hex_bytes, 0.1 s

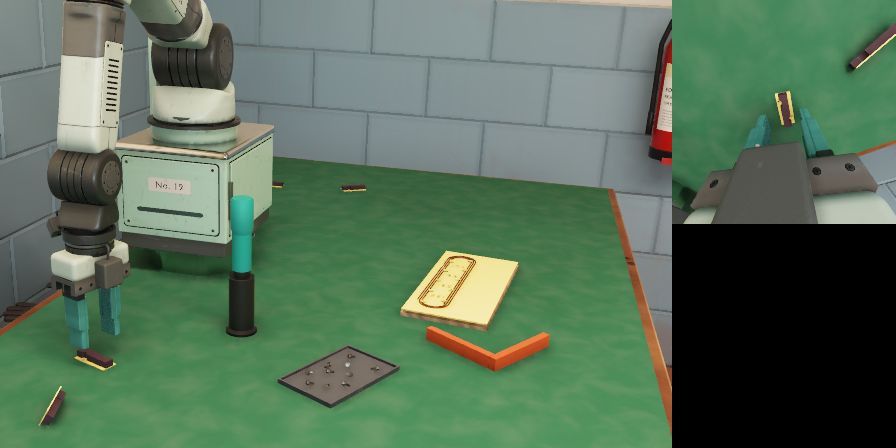R -314 506 1050, 0 100 0, -56 1 -83, 44. Camera 552, 1 31 95, 100 -4 0

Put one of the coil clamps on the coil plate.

7FA80384E800800800941
